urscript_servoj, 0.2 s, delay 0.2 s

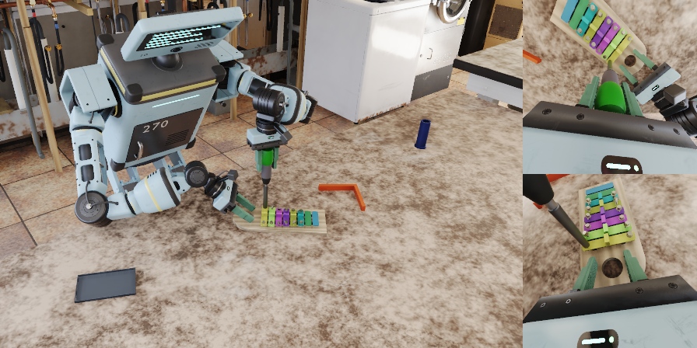R joints 74 22 -60 111 -149 62 23, 527 40 27, 51 58 -63, 76 -66 0, 48. L joints 112 21 -61 94 81 -116 53, 525 100 175, 0 0 -100, -26 -97 0, 38. Torso joints 327. Base. Camera 1486 -697 915, -66 54 -53, 62 79 3
servoj([1.2952, 0.3801, -1.0479, 1.9430, -2.5952, 1.0820, 0.3930]) # right
rq_move(145) # right
servoj([1.9516, 0.3676, -1.0647, 1.6351, 1.4119, -2.0213, 0.9274]) # left
rq_move(168) # left
set_torso([0.327])
set_base([0.000, 0.000, 0.0000])

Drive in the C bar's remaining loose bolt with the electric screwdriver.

servoj([1.2991, 0.3780, -1.0498, 1.9409, -2.5938, 1.0914, 0.3936]) # right
servoj([2.0712, 0.3803, -1.1664, 1.5939, 1.5134, -1.9568, 0.9300]) # left
rq_move(191) # left
set_torso([0.324])
